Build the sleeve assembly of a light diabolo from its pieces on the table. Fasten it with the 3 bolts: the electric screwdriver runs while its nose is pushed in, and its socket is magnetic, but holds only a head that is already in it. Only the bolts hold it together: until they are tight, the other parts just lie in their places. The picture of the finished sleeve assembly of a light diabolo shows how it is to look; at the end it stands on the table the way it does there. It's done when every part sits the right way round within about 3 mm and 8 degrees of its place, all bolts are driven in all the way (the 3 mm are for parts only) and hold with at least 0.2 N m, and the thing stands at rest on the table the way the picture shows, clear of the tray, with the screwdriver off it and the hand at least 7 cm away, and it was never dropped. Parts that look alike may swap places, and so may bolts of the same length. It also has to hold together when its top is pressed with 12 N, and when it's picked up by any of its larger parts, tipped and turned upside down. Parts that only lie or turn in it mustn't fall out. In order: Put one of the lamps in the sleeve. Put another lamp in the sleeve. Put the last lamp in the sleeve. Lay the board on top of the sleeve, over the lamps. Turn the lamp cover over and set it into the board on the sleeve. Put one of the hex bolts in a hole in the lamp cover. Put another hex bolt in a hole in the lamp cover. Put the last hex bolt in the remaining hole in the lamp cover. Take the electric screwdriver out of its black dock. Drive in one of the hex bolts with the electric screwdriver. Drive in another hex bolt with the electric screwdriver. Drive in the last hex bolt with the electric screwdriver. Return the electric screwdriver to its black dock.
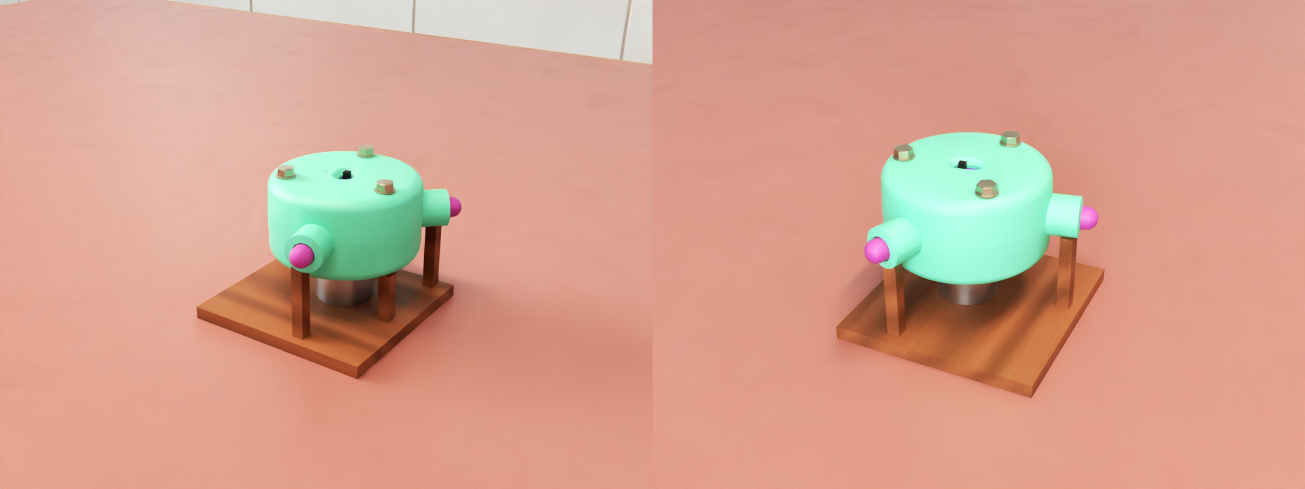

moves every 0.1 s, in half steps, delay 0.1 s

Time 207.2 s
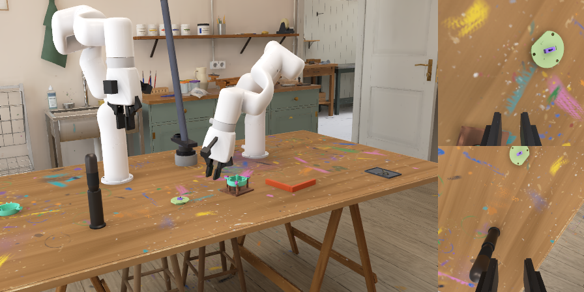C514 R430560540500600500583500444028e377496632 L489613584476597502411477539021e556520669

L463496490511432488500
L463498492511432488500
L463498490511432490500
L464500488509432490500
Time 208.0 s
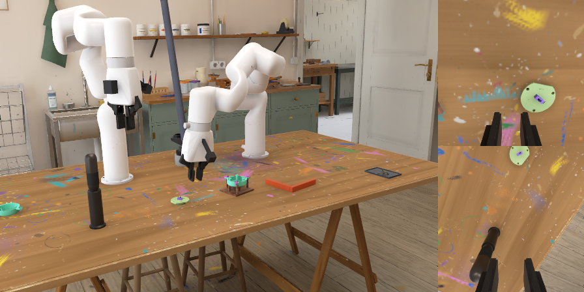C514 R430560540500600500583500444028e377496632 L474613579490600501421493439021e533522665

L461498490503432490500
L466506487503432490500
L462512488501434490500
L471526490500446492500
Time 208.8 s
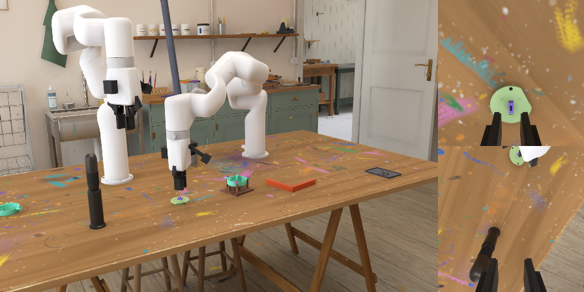C514 R430560540500600500583500444028e377496632 L463620575500600500480500402021e520530661

L499514498
hold
hold
hold
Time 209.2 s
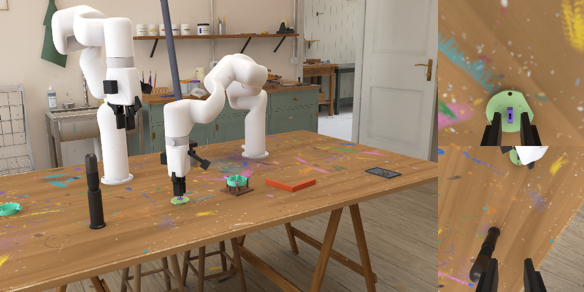C514 R430560540500600500583500444028e377496632 L462624575500600500480500402021e519531661

hold
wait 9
L500504500
L498514501
L498522501
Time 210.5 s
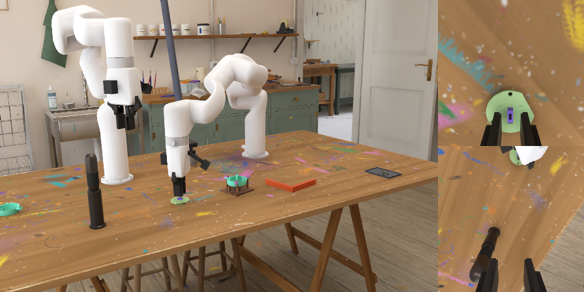C514 R430560540500600500583500444028e377496632 L462624575500600499480499402021e519531661

L497522503502500501500
L500512500
L500504500
hold
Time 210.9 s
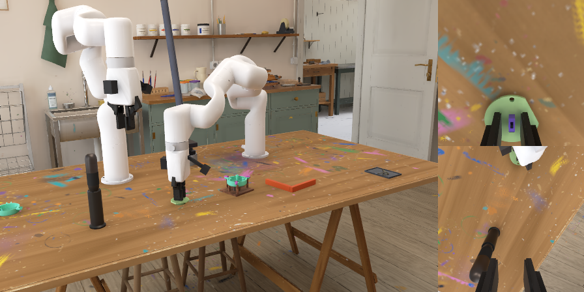C514 R430560540500600500583500444028e377496632 L462628576500600500480500402021e519533660

hold
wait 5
L500500500500500500486
hold
hold
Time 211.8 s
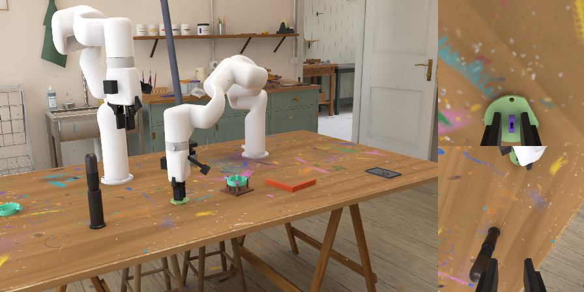C514 R430560540500600500583500444028e377496632 L462628576500600500480500402020e519533660

hold
hold
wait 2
L500500500500500500497
L500500500500500500505
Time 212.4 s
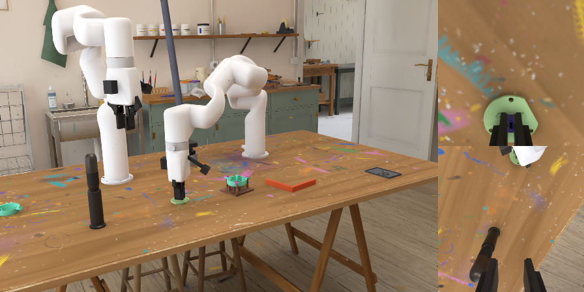C514 R430560540500600500583500444028e377496632 L462628576500600500480500402006e519533660

hold
hold
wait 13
L500490500
L498472499
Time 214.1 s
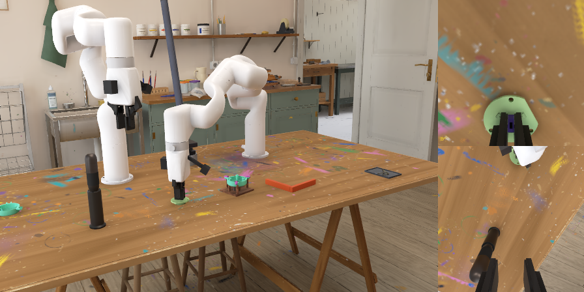C514 R430560540500600500583500444028e377496632 L462628576500600500480500402006e519533660

L501448498
L508434500500502500500
L529436510501506498500e528460518
L557444525500512500500
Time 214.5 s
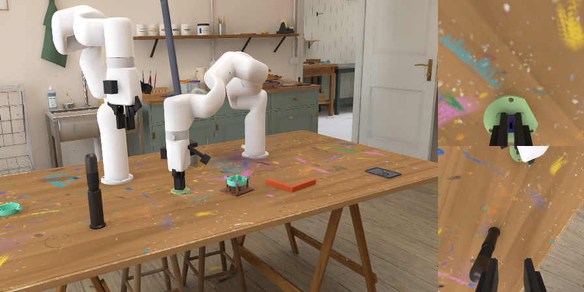C514 R430560540500600500583500444028e377496632 L464616576500600500478500402006e521527663

L582462540502518501500
L595476548502522501500
L598488551502524501500
L601492549502522501500
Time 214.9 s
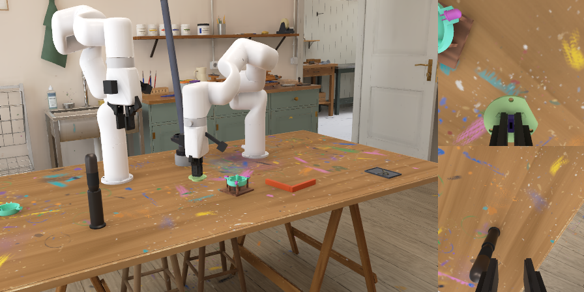C514 R430560540500600500583500444028e377496632 L480610584500600500466500406006e530516670

L603490548502522501500
L604488552502524501500
L596494550502522501500
L580504544502518501500
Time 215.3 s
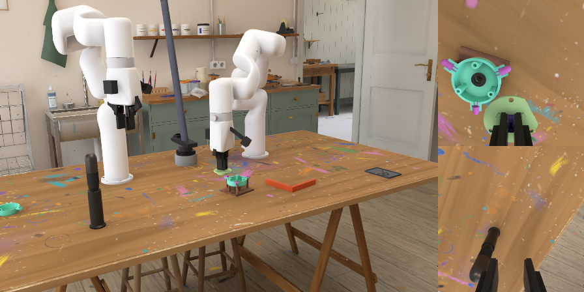C514 R430560540500600500583500444028e377496632 L501608594500600500451500413006e538506682

L560518532502514501500
L535526517
L512528509
hold
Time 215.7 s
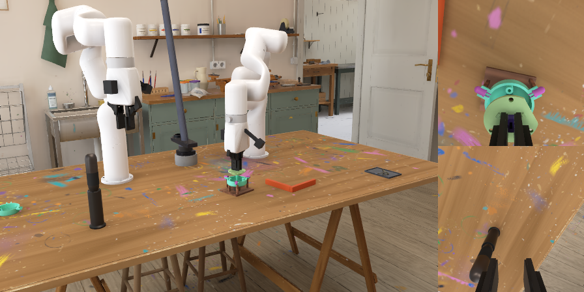C514 R430560540500600500583500444028e377496632 L511612600499600501444500417006e541502689

hold
hold
L500500500
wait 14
L500502500
L500506500500502500500
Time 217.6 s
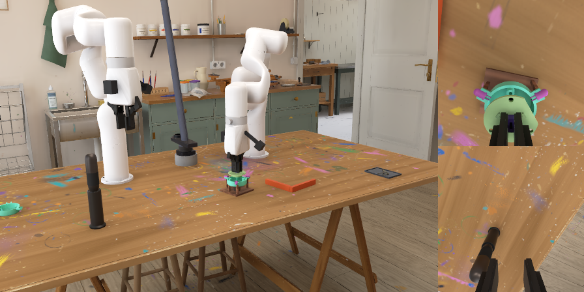C514 R430560540500600500583500444028e377496632 L511613600499600501444500417006e541502688

L499514502
L499516504
L499514504499500498500
L499508502
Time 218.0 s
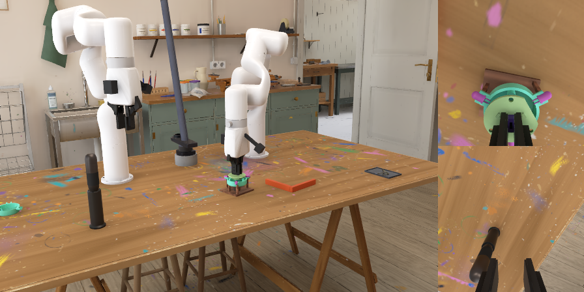C514 R430560540500600500583500444028e377496632 L511616600499600501444500417006e542503687

hold
hold
hold
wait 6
L498502499499500502500
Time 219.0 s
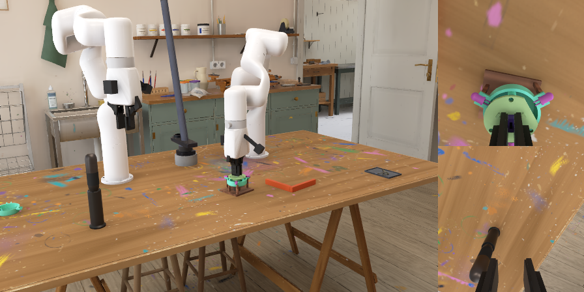C514 R430560540500600500583500444028e377496632 L511616601500600500444501417006e541503687

L498504499
hold
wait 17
L500500500500500500515
L500500500500500500507
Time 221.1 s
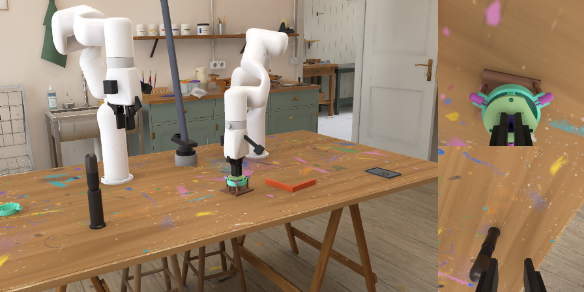C514 R430560540500600500583500444028e377496632 L511617601499600500444500417006e541503687

hold
hold
hold
hold
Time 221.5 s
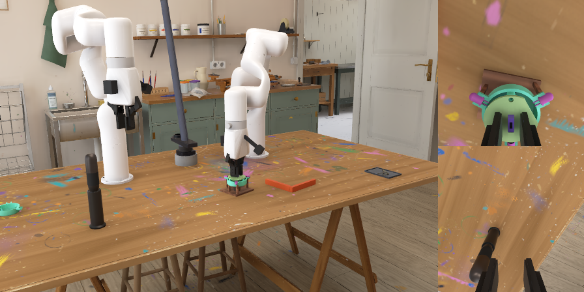C514 R430560540500600500583500444028e377496632 L511617601499600500444500417015e541503687

hold
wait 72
R498500499500502500540
R489506501500512500540
R478512505500524500540
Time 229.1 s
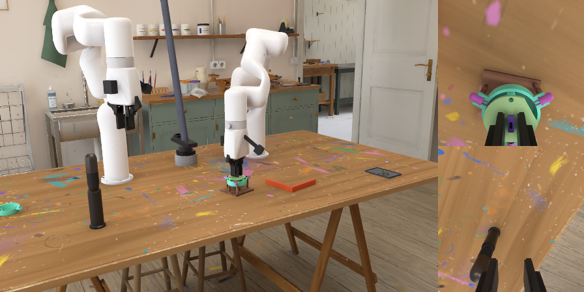C514 R430560540500600500582500443029e377496632 L511617601499600500444500417014e541503687

R465520507500542500540
R456524509498554499540
R447528513500564500537
R445526514500568500500
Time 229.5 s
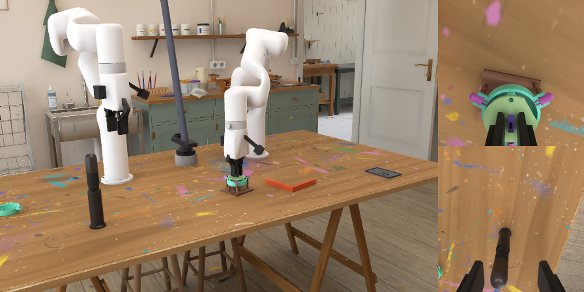C514 R423565541500600500560500420062e373497635 L511617601499600500444500417014e541503687

R440528515500570500500
R436532516500570500500e472508530
R434534514500570500500
R435534512500570500500
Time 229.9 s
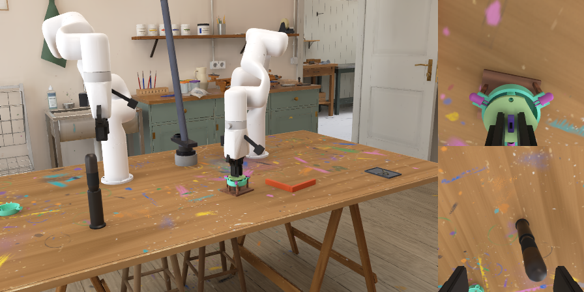C514 R410571544500600500515500401086e368498641 L511617601499600500444500417014e541503687

R437530512500568500500
R434530514500570500500
R436528514500570500500
R438530515500570500500
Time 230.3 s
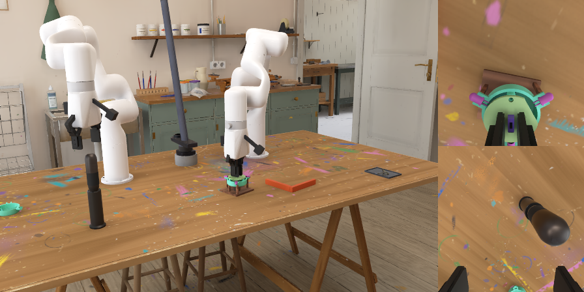C514 R397577547500600500466500406086e366499647 L511617601499600500444500417014e541503687

R441528513500570500500
R441528513500568500500e503502519
R439528513499568502500
R441530513500568500500
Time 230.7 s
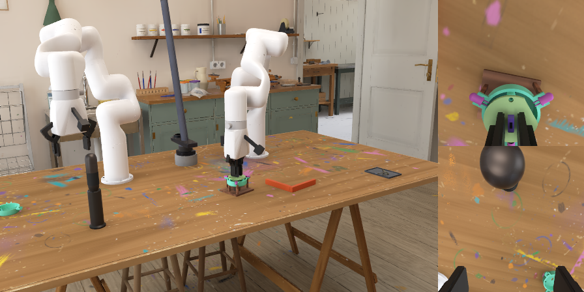C514 R384583550500600500425500434086e367499652 L511617601499600500444500417014e541503687

R439530511500570500500
R439530511500570500500
R443528512499568502500
R443532514499570502500
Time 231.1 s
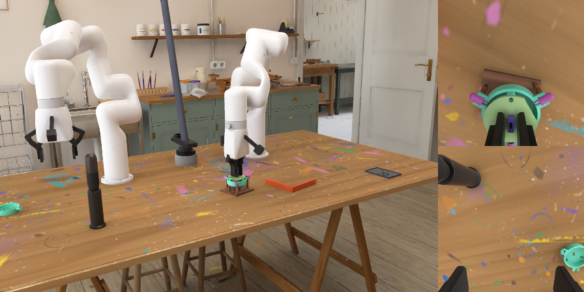C514 R372589552500600500402500478086e370498655 L511617601499600500444500417014e541503687

R441532511500570500500
R439530511500570500500
R441530513500568500500e513496491
R440530515500570500500
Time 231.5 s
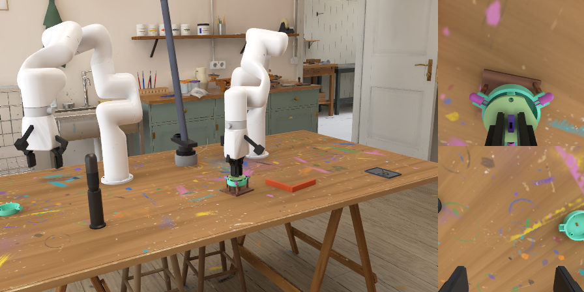C514 R360595555500600501404500528086e375497654 L511617601499600500444500417014e541503687

R443530514500568500500
R441528511499568502500
R439528513499570502500
R439524511499568502500
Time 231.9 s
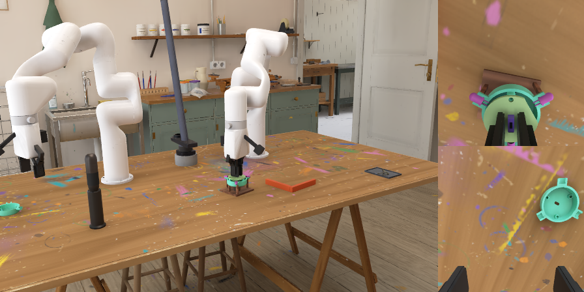C514 R348602558500600501429500570086e378495649 L511617601499600500444500417014e541503687

R441526513500570500500
R440528515500570500500
R438532515500570500500
R441536511499566502500
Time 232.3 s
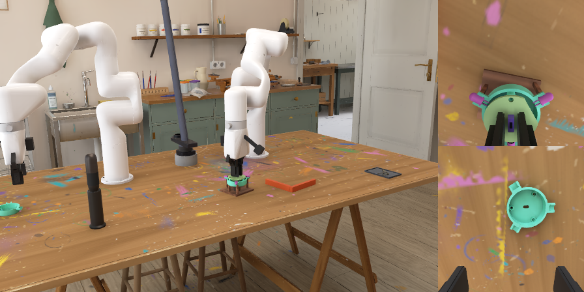C514 R336607561501600501471499596086e382494642 L511617601499600500444500417014e541503687

R446542511498558501500
R456548509498548501500
R472552505500532500500
R488550499500514500500
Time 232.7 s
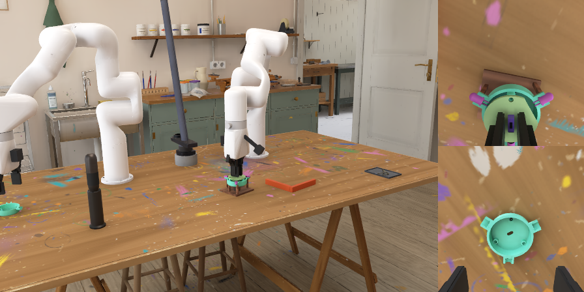C514 R326616563501600500511500599086e386495627 L511617601500600500444500417014e541503687

R494546498499504502500
R496536499499502502500
R501520498
hold
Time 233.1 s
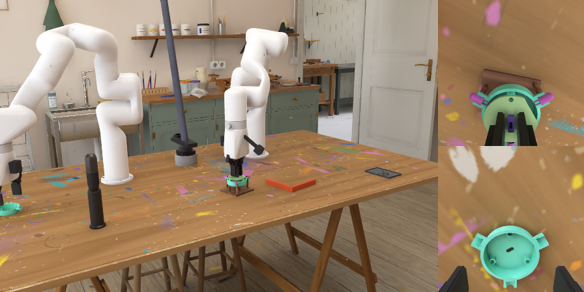C514 R324625563501600501515499599086e388499615 L511617601500600500444500417014e541503687

hold
R500500500
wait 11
R500506500
R502518499499498502500
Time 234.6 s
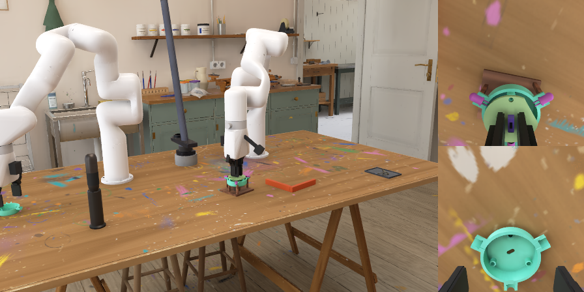C514 R324625563500600500515500599086e388499614 L511617601499600500444500417014e541503687

R502526499
R502526501
R498520501
R500518500
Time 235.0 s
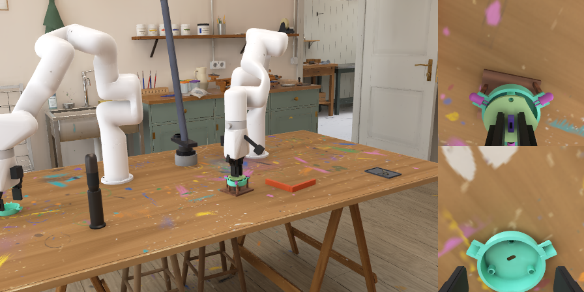C514 R324629563499600500514500599086e388501610 L511617601499600500444500417014e541503687

R498510499
hold
R500500500
hold
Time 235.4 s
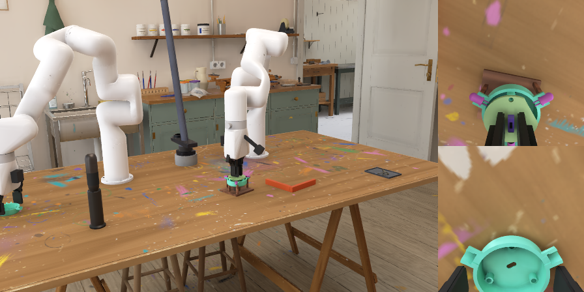C514 R324631562499600500514500599086e388502608 L511617601499600500444500417014e541503687

hold
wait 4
R500500500500500500474
hold
hold
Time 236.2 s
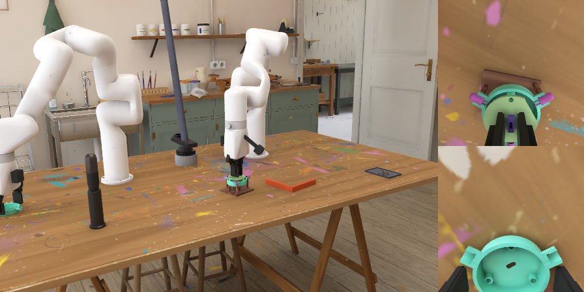C514 R325632563499600500514500599080e388502608 L511617601499600500444500417014e541503687

hold
hold
hold
hold
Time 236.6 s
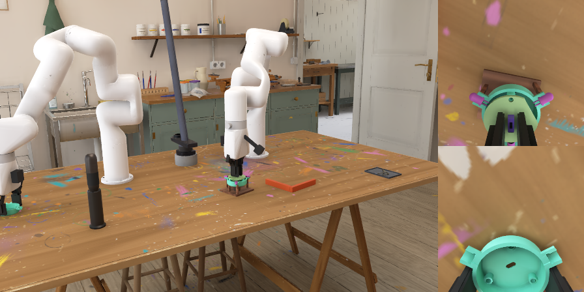C514 R325632563499600500514500599070e388502608 L511617601499600500444500417014e541503687

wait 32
R500496500 L500496500500500500540
R500480500 L498482501499498502540
R499460498 L498464501498496506540
R499442498 L495448505491486518540
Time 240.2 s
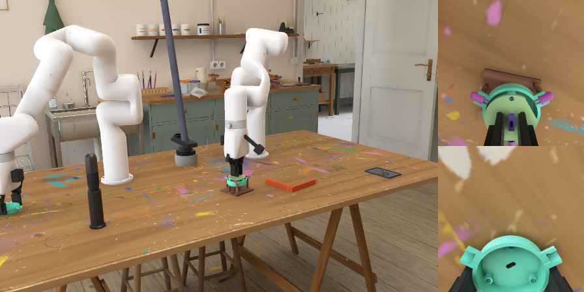C514 R325630563499600500514500599070e388501609 L511616601499600500444500417019e541503688

R506432502502502499500 L493440511486476531540
R521426506503504495500 L488438513483470543540
R544426507507508489500 L487438517483466549540
R574442509511512482500 L491442518484464554500
